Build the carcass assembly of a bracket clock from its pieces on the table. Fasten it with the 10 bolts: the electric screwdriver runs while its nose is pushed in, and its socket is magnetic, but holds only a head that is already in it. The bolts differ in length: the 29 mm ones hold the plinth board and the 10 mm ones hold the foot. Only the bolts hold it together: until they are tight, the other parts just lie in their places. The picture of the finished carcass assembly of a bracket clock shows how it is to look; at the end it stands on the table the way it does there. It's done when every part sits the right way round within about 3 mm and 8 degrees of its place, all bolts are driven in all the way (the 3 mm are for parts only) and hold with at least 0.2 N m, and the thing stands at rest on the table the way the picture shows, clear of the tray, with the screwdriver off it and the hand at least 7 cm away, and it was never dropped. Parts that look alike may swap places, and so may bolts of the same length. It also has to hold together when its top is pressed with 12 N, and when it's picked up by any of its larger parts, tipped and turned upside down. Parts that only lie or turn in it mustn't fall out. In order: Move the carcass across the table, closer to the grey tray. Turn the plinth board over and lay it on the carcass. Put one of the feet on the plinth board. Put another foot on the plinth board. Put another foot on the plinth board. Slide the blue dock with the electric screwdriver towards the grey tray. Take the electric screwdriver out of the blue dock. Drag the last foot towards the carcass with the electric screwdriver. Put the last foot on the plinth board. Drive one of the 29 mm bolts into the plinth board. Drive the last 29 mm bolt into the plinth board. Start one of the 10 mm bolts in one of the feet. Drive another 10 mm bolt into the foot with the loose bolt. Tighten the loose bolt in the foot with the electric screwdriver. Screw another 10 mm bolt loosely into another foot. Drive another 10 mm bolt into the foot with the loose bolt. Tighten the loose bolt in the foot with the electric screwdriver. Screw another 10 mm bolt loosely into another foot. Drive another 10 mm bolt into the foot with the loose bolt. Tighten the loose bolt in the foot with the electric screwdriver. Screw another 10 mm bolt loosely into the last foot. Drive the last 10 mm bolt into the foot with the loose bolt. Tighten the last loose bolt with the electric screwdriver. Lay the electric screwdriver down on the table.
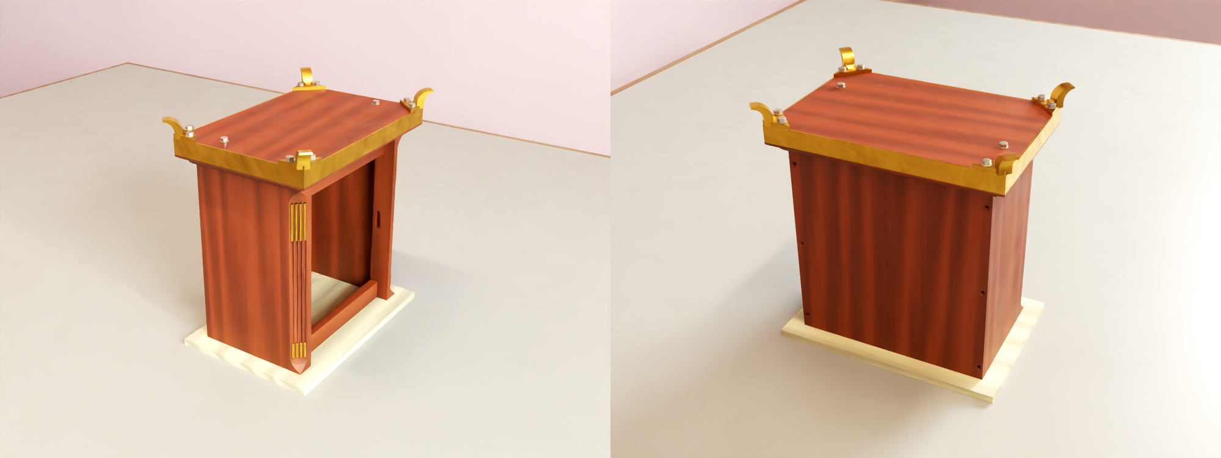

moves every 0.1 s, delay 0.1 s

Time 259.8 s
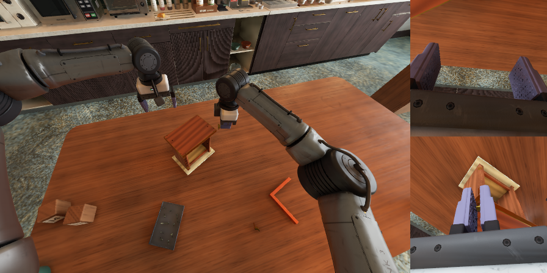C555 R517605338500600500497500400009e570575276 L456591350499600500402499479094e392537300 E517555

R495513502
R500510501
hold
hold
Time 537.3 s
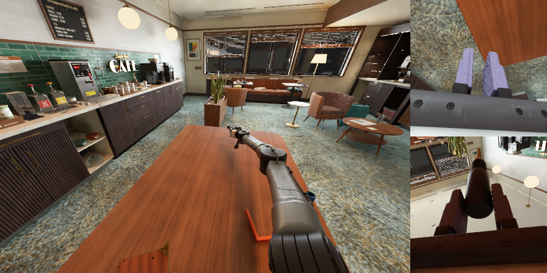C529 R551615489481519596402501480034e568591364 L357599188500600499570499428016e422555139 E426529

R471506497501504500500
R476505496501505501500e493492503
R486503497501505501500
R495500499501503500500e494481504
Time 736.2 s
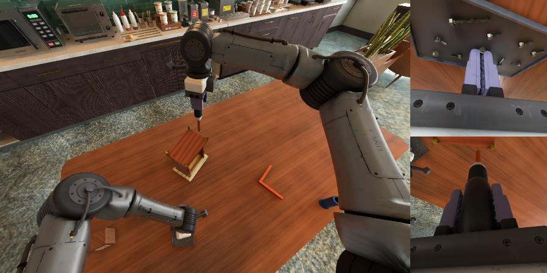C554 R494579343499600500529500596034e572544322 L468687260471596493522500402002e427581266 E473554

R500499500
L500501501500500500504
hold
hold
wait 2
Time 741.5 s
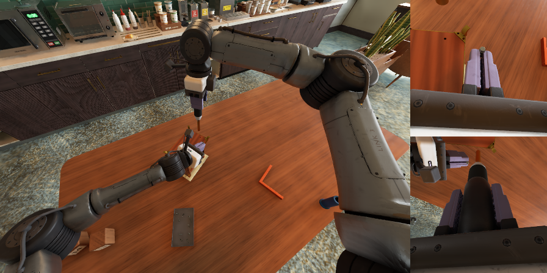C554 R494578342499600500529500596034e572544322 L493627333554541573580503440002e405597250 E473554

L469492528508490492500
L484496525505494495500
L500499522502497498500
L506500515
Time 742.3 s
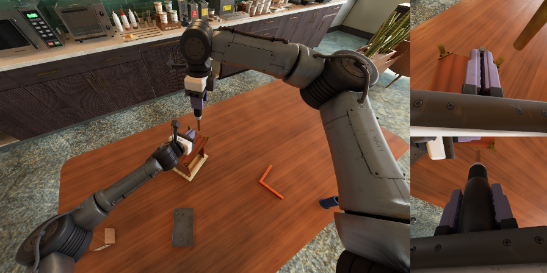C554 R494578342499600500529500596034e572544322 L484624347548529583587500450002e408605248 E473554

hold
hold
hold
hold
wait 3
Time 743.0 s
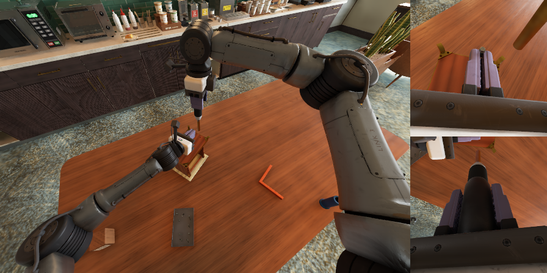C554 R494578342499600500529500596034e572544322 L484624347548529583587500450002e408605248 E473554

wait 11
R499499500
R493499504
R486498509
R483498510
R484498509
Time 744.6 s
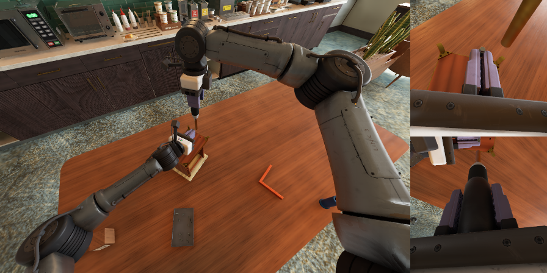C554 R490577345499600500529501596034e569544322 L484624347547529583587500450002e408606248 E473554

R490499506
R496499503
hold
hold
hold
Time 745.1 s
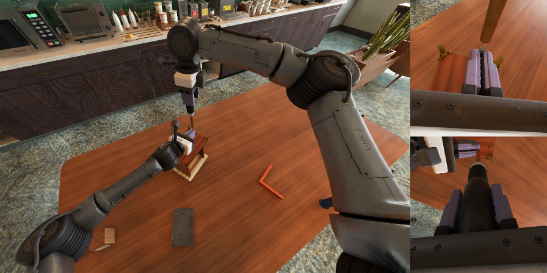C554 R487577347499600500529500596034e564544322 L484624347548529583587500450002e408606248 E473554

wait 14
R500501500
R500505500
R501508500
R501507500
R500505500
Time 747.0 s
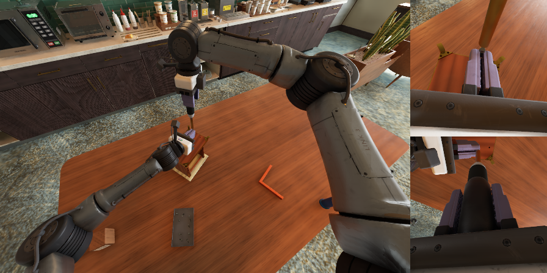C554 R487579347499600500529500596034e564545323 L484624347548529583587500450002e408605248 E473554

R500503501
R500502501
R500501500
R500502500
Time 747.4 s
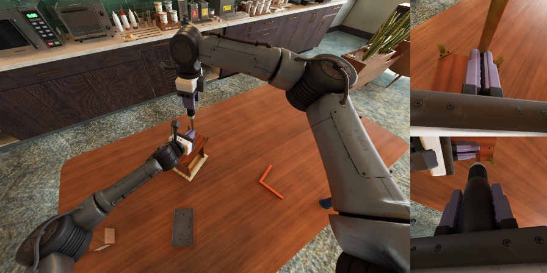C554 R487581347499600500529501596034e564546323 L484624347547529583587500450002e408605248 E473554

R500503500
L500498501502500499500
R500502500 L501497501505500498509
R500503500 L501498501507500496500
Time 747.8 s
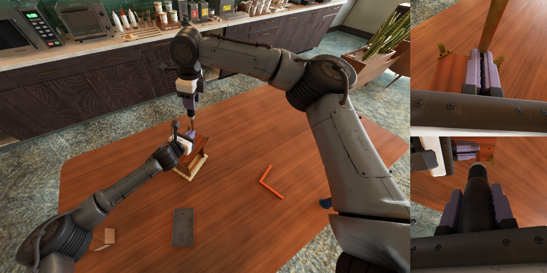C554 R487582347499600500529500596034e564546323 L484624347547528583587500450003e408606248 E473554

R500504500 L501498501508500495500
R500504500 L501498502508500495500
R500504500 L501498502508500496500
R500504500 L501498502508500496500
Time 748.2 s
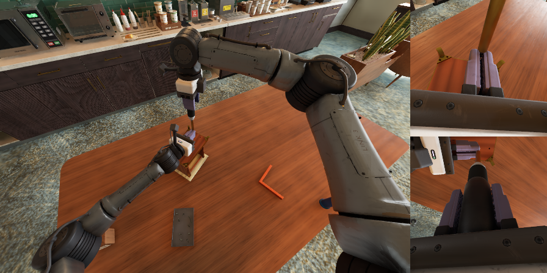C554 R487582347499600500529500596034e565546323 L485624348549517586587500450003e411615245 E473554

L501498501508500496500
L501499501507500496500
R499503500
hold
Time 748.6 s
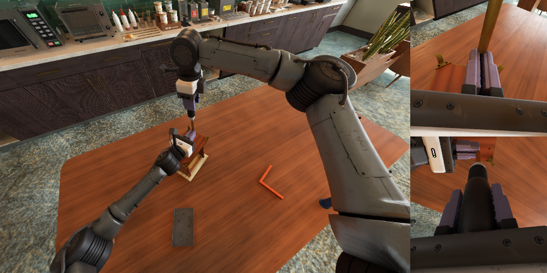C554 R487583347499600500529500596034e565547323 L485624348550506587587501450003e415623241 E473554

hold
R500501500 L500498500
R500499500e501496499
R500497500
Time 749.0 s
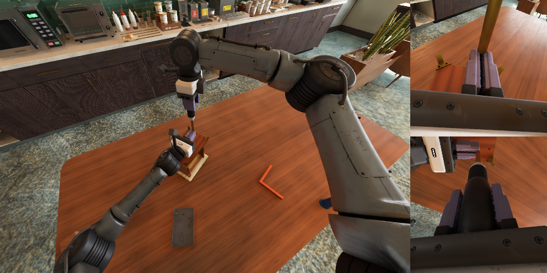C554 R487583347499600500529500596034e564547323 L485624348549505587587500450003e416624241 E473554

hold
R500499500
hold
hold
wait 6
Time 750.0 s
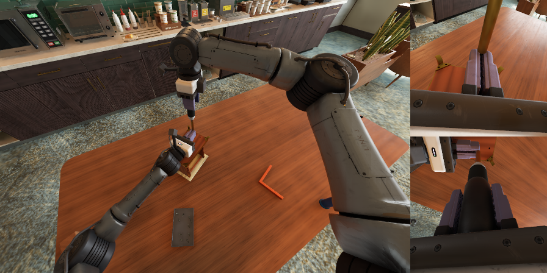C554 R487582347499600500529500596034e565545323 L485624348550505587587500450003e416624241 E473554

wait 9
L500500500500500500517
hold
hold
hold
hold
R500499500
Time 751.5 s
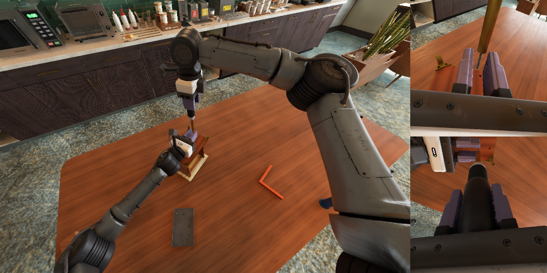C554 R487582347499600500529500596034e565546323 L485624348550505587587500450020e416624241 E473554

L500500500500500500540
R501499501 L496500494499500500540
R503500503 L491502487497500501540
R508506506 L492507494489500507540
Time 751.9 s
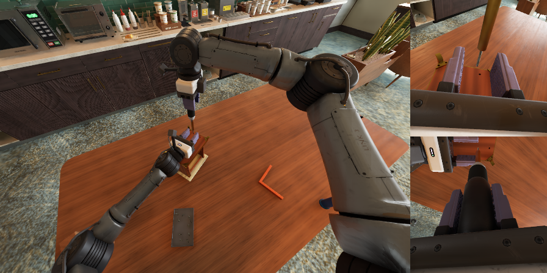C554 R487582347499600500529500596034e565546323 L484624346550506587587500450042e415624240 E473554

R513513509 L496514510479501513540e480436532
R516517512 L498517521476500514539
R515518512 L497520522478500512500
R511519507 L497520513485499508500
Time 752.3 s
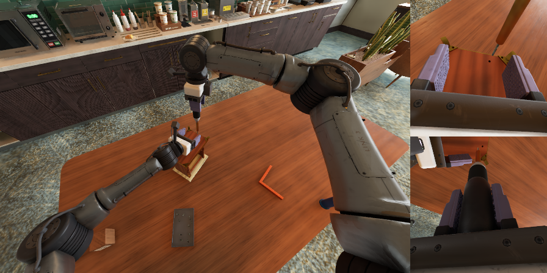C554 R493589351499600500529500596034e569549323 L482631350546536581587500450078e408605249 E473554

R504516502 L497515504
R500509500 L500513499
R500503500 L500510500
R500499501 L500505501
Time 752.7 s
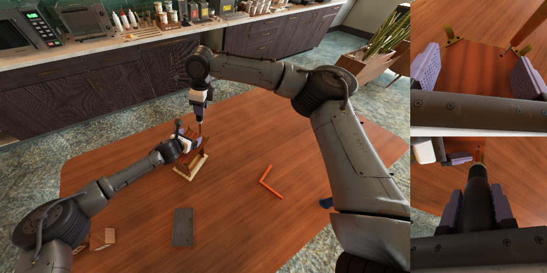C554 R494594352499600500529501596034e571552324 L481637352544546577587500451094e411595255 E473554

hold
hold
hold
hold
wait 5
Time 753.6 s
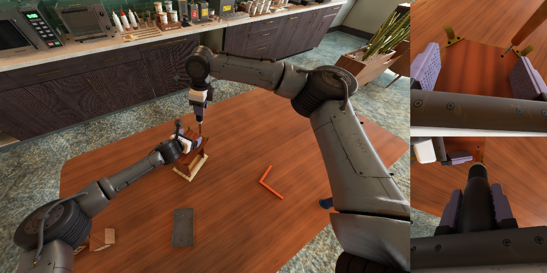C554 R494595352499600500529500596034e571552324 L481637353544545578587500451094e412595255 E473554

hold
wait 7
R500501500
R500506499
R500508499
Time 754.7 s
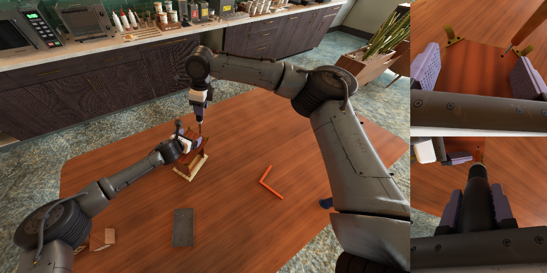C554 R494595352499600500529500596034e571553324 L481637353544545578587500451094e412596255 E473554

R500507499
R500504500
R500503500
R500502500
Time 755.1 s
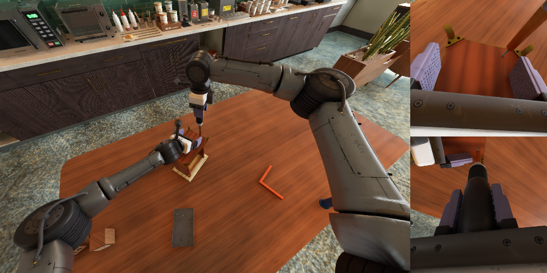C554 R494598352499600500529500596034e571554324 L481637353544545578587500451094e412596255 E473554

hold
hold
hold
hold
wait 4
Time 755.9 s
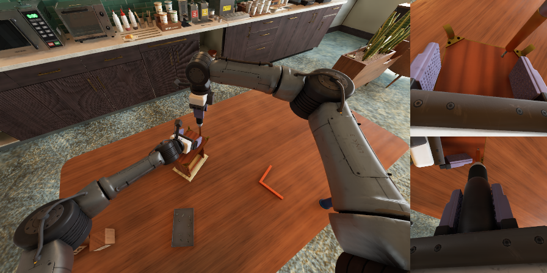C554 R494598352499600500529500596034e571555324 L481637353544545578587500451094e412596255 E473554

hold
R500502500
R500507499
R500509499
R500509500
R500507500
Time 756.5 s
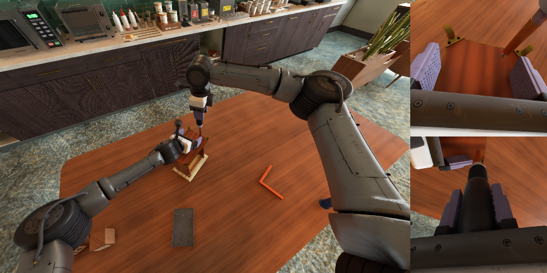C554 R494601352499600500529500596034e572556324 L481637353544545578587500451094e412596255 E473554

R501505500
R501504499
R500506499
R500506499e499499500
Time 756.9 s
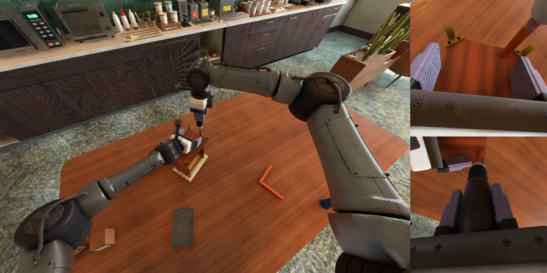C554 R494603352498600500529501596034e572557324 L481637353544545578587500451094e412596255 E473554

hold
R500505499
hold
hold
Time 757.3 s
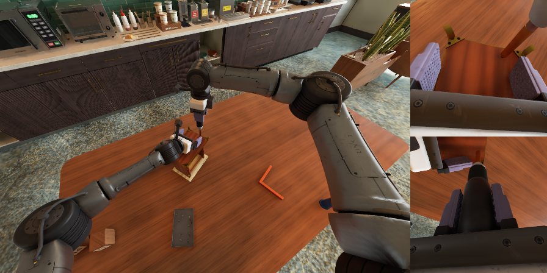C554 R494603352499600500529501596034e572556324 L481637353544545578587500451094e412596255 E473554

hold
hold
hold
hold
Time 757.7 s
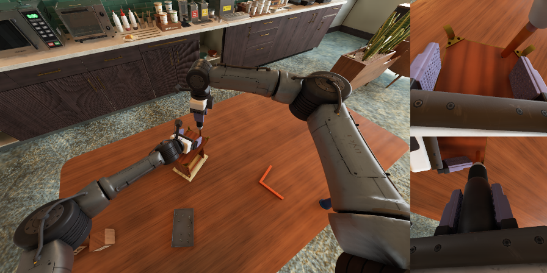C554 R494603352499600500529501596034e572556324 L481637353544545578587500451094e412596255 E473554

hold
R500506499
hold
hold
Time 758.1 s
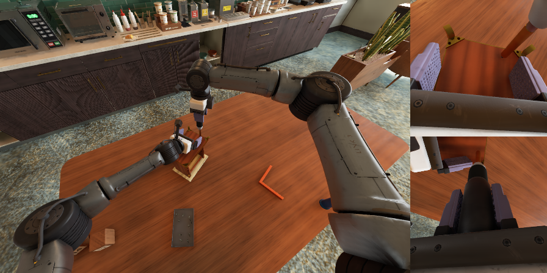C554 R494604352499600500529501596034e572556324 L481637353544545578587500451094e412596255 E473554

hold
hold
hold
R501506500
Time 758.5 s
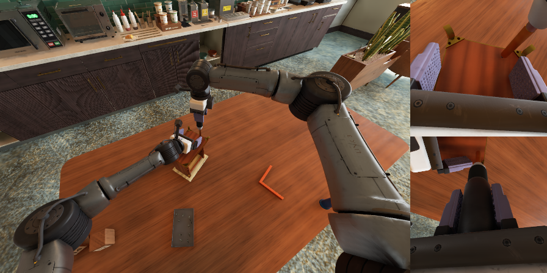C554 R494604352499600500529501596034e571556324 L481637353544545578587500451094e412596255 E473554

hold
hold
R500506499
hold
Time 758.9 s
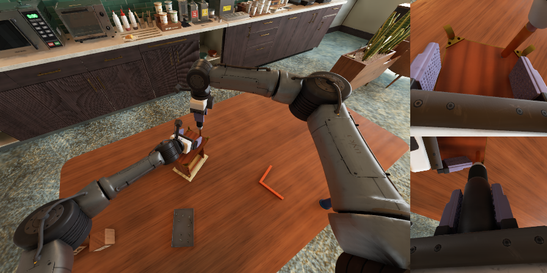C554 R494604352499600499529501596034e572556324 L481637353544545578587500451094e412596255 E473554

hold
hold
R500507499
hold
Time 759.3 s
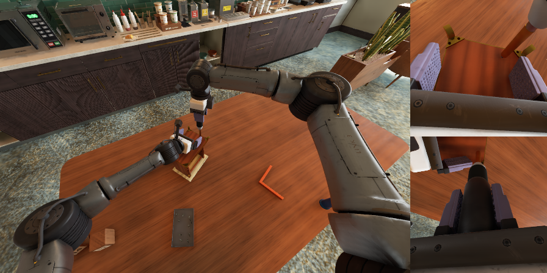C554 R494604352499600500529501596034e572556324 L481637353544545578587500451094e412596255 E473554

hold
hold
hold
hold
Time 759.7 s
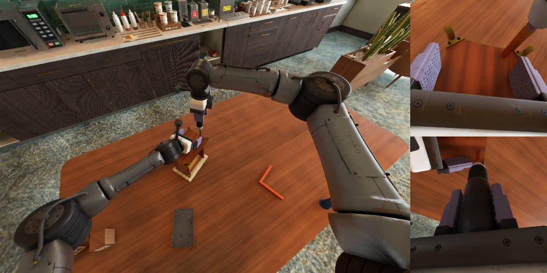C554 R494604352499600500529501596034e571556324 L481637353544545578587500451094e412596255 E473554

hold
R501508499
hold
hold
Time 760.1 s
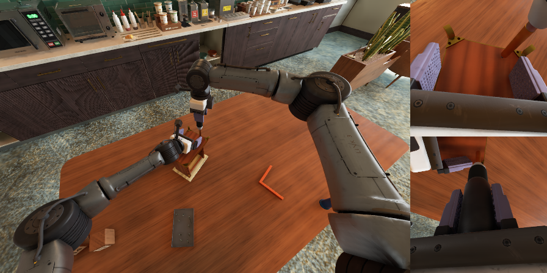C554 R494604352499600500529501596034e572556324 L481637353544545578587500451094e412595255 E473554

R500508499
hold
hold
hold
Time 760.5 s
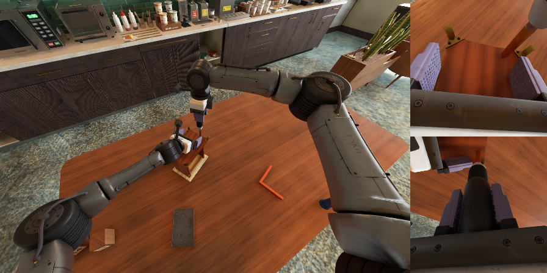C554 R494604352499600499529501596034e572557324 L481637353544545578587500451094e412596255 E473554

R500509499
hold
hold
hold
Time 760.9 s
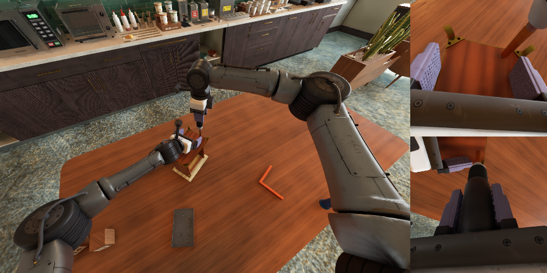C554 R494604352499600499529501596034e571557324 L481637353544545578587500451094e412596255 E473554

hold
hold
hold
hold
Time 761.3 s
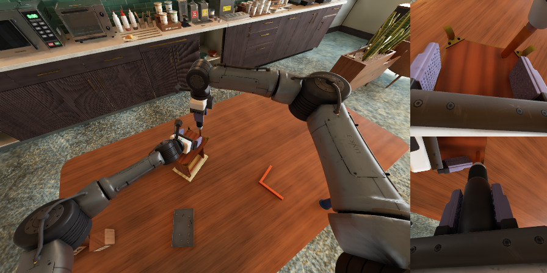C554 R494604352499600499529501596034e571557324 L481637353544545578587500451094e412596255 E473554

R501510499
hold
hold
hold
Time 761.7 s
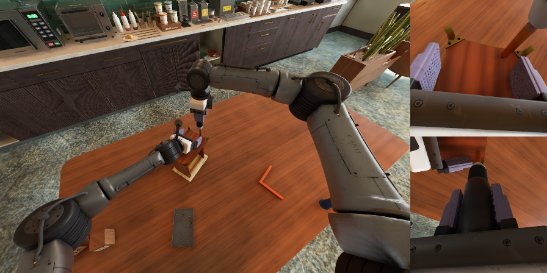C554 R494604352499600499529501596034e572557324 L481637353544545578587500451094e412596255 E473554

hold
hold
hold
R500511498
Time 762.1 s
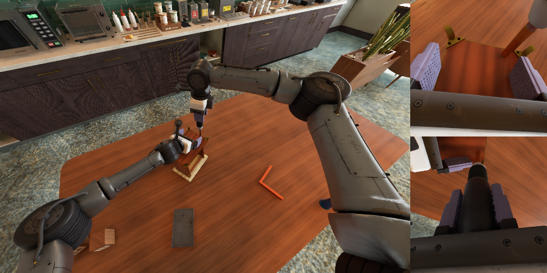C554 R494604352498600499529501596034e572557324 L481637353544545578587500451094e412596255 E473554

hold
hold
hold
hold
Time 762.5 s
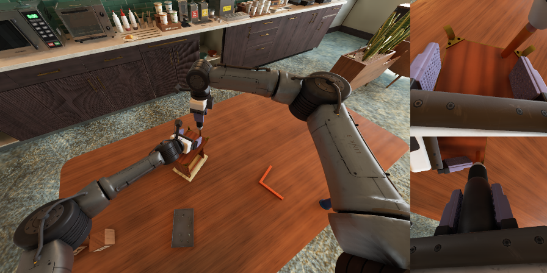C554 R494604352499600499529501596034e571557324 L481637353544545578587500451094e412596255 E473554

hold
hold
hold
hold
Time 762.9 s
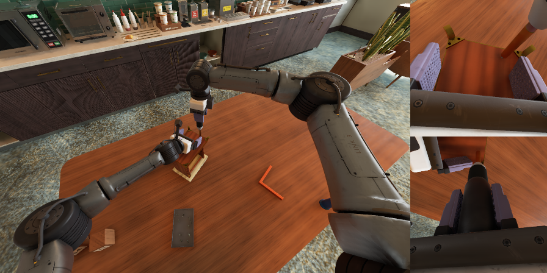C554 R494604352499600500529501596034e571557324 L481637353544545578587500451094e412596255 E473554

hold
hold
hold
hold
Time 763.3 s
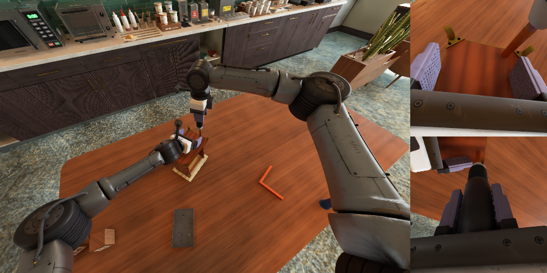C554 R494604352499600500529501596034e571557324 L481637353544545578587500451094e412596255 E473554

R501512499
hold
hold
hold
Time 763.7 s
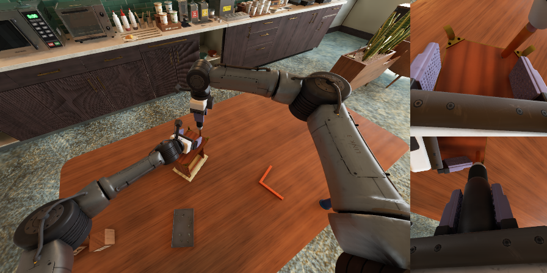C554 R494604352498600499529501596034e572557324 L481637353544545578587500451094e412596255 E473554

hold
hold
hold
hold
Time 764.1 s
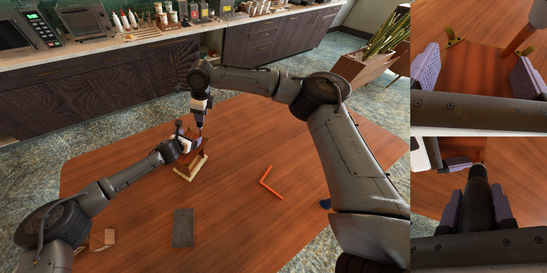C554 R494604352499600499529501596034e572557324 L481637353544545578587500451094e412596255 E473554

hold
hold
hold
hold
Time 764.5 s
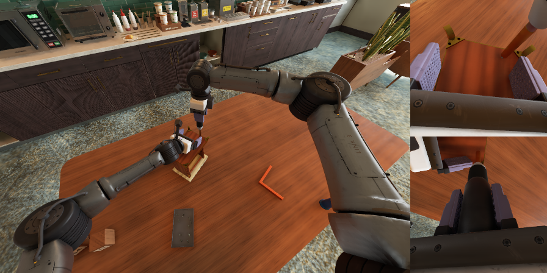C554 R494604352498600499529501596034e572557324 L481637353544545578587500451094e412596255 E473554

hold
hold
hold
hold
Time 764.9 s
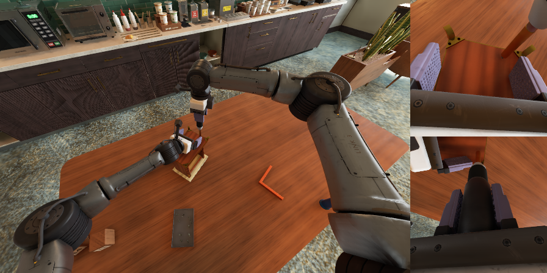C554 R494604352498600499529501596034e572557324 L481637353544545578587500451094e412596255 E473554

hold
hold
hold
hold
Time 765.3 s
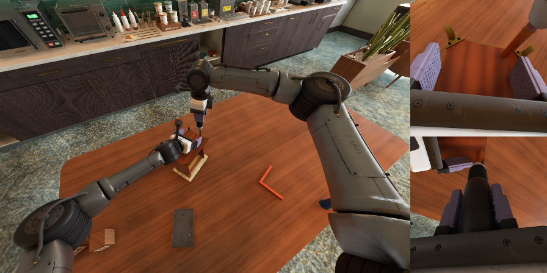C554 R494604352498600499529501596034e572557324 L481637353544545578587500451094e412596255 E473554

hold
hold
hold
hold
